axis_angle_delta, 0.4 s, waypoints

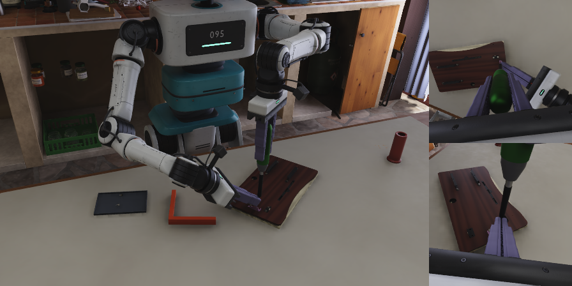R 526 -51 57, 0 80 -60, 100 0 0, 1. L 525 -36 213, 0 0 -100, 55 -83 0, 32. Base. Camera 1269 -531 774, -77 37 -52, 42 91 2

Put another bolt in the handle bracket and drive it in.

right position: 0.0 0.0 0.0; rotation: 0.86 0.10 0.50 0.1; gripper: 0.0
left position: 0.0 0.0 0.1; rotation: -0.01 -0.01 -1.00 13.5; gripper: 0.0
base: 0.0 0.0 0.0
